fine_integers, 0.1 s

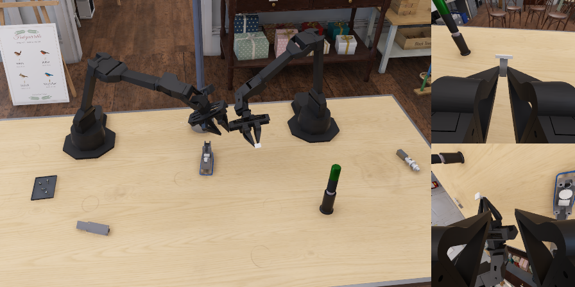R 304 52 212, 2 59 -81, -31 -76 -57, 33. L 312 170 144, 89 15 -43, 13 -99 -7, 9. Camera 1480 -94 1152, -76 8 -64, 10 99 0
30371,5242,21240,-24794,3997,1052,3330,31236,16971,14428,-25502,-1081,-16041,883

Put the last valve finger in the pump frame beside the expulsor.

30372,5245,21242,-24820,3997,1055,3330,30913,14837,14850,-24686,2144,-16657,395
